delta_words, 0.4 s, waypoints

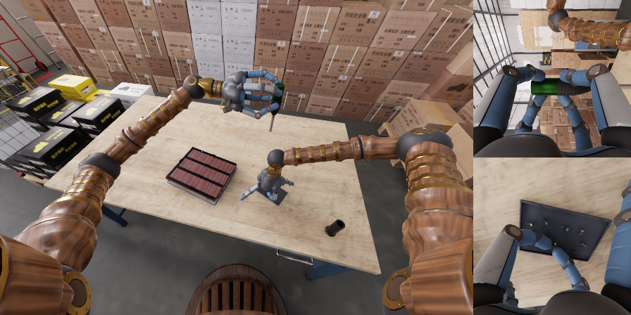R 166 826 443, 0 100 0, 30 0 -96, 10, tips 0 -15 163, 144 0 159, 0 15 163, -146 0 157. L 132 310 527, 98 1 -18, -13 71 -69, 43, tips 0 33 177, 32 1 177, -1 -30 177, -30 -1 177. Base. Head 0 50. Camera 835, 0 77 64, 100 0 0

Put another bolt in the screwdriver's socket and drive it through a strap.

R down 10 tipaway 0 open 1t500500500i502500498m500500500r499500499 L up 1 near 1 close 15t497478488i467481478m519534478r531519481 B500500500 E499501
